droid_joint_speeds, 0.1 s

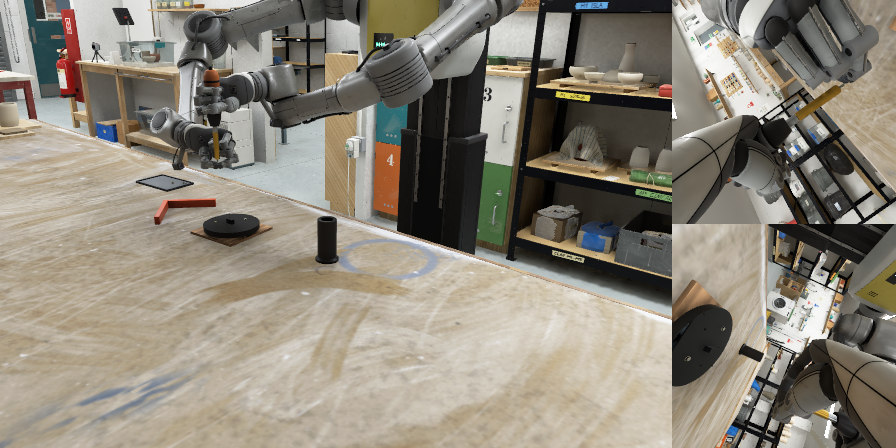R joints 59 54 -103 83 21 54 -43, 622 -113 158, 57 79 -21, -80 60 7, 0, tips 19 46 122, 20 56 123, 7 49 68, -11 47 60. L joints 67 15 -91 93 -19 -93 16, 674 -69 289, 81 58 -6, -58 81 5, 0, tips 22 -64 115, 22 -41 73, 6 -40 72, -10 -37 66. Torso joints 783. Base. Camera 1307 857 457, -69 -63 -35, -67 74 1

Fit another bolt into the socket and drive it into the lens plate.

[0.00, 0.00, 0.00, 0.00, 0.00, 0.00, 0.00, 1.00, 0.000, 0.000, 0.000, 0.000, 0.000, 0.000, 0.000, 0.000, 0.000, 0.000, 0.000, 0.000, 0.02, 0.01, 0.03, 0.06, 0.02, -0.04, -0.04, 1.00, 0.000, 0.000, 0.000, 0.000, 0.000, 0.000, 0.000, 0.000, 0.000, 0.000, 0.000, 0.000, 0.000, 0.000, 0.000, 0.00]
